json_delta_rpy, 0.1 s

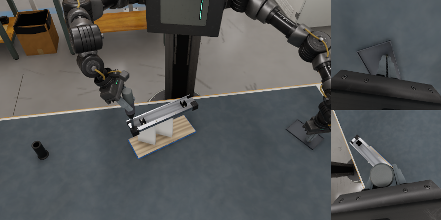R 655 -157 342, 0 52 -86, 100 0 0, 37. L 516 629 22, 0 0 -100, 24 -97 0, 2. Base. Camera 1267 31 1099, -62 -6 -78, -10 99 1

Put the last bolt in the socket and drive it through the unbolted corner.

{"right": {"position": {"x": -0.2, "y": 0.0, "z": 6.2}, "grip": 0.25}, "left": {"position": {"x": 2.5, "y": -9.5, "z": 2.9}, "rotation": {"roll": -2.0, "pitch": -1.6, "yaw": -1.5}, "grip": 0.00}}
